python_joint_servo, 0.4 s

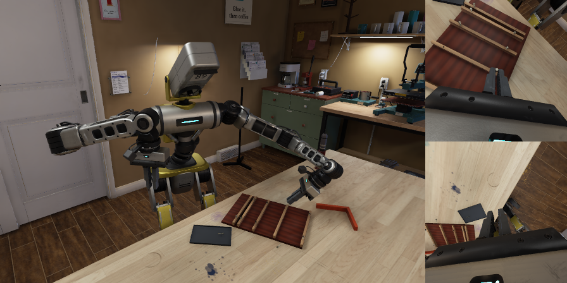R joints 97 55 -77 114 -79 105 96, 386 -223 256, 0 0 -100, -57 -82 0, 11. L joints 48 53 -47 69 -78 107 66, 408 325 65, -38 -54 -75, -81 58 0, 6. Torso joints 366. Base. Camera 1121 -346 679, -85 38 -36, 41 91 0
right.servo_j([1.691, 0.965, -1.349, 1.994, -1.375, 1.833, 1.675])
right.gripper.move(0.011)
left.servo_j([0.834, 0.930, -0.820, 1.200, -1.353, 1.861, 1.149])
left.gripper.move(0.006)
torso.move(0.366)
base.move(0.000, 0.000, 0.000)

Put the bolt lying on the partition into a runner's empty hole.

left.servo_j([0.822, 0.908, -0.830, 1.154, -1.354, 1.857, 1.119])
left.gripper.move(0.000)
